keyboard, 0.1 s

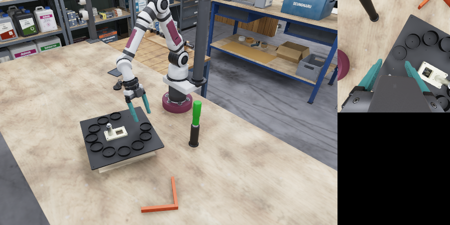R -116 679 862, 27 94 -19, -67 4 -75, 66. Camera 810, 0 61 79, 100 -1 0

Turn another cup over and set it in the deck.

> a9 f1 w18 i3 e2 j1
